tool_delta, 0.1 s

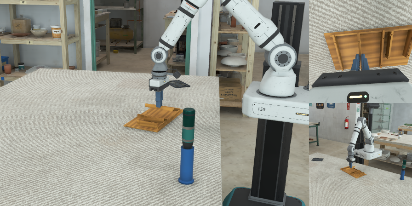R 29 520 1655, 1 100 -1, -42 0 -91, 5. Base. Camera 1335, 0 30 95, 100 -1 0

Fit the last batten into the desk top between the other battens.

R499499502500500500501 B500500500
